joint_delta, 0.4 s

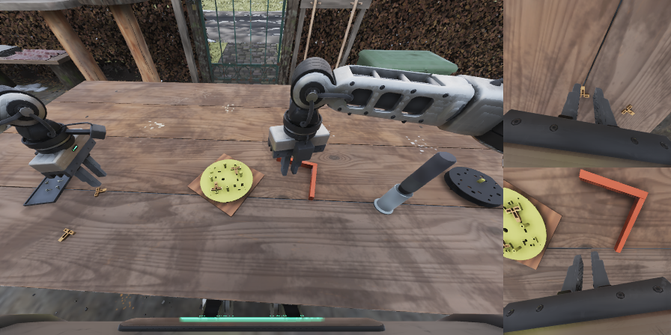R joints 87 34 -87 112 -91 93 68, 384 -95 107, -1 0 -100, 18 -98 0, 15. L joints 80 81 -86 105 -93 84 -59, 386 416 69, 0 0 -100, -99 -12 0, 22. Torso joints 324. Base. Head 0 50. Camera 117 0 433, 64 0 -77, 0 -100 0

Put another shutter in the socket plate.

R499499499499500500499500 L457504482455489440567500 B500500500 E500500
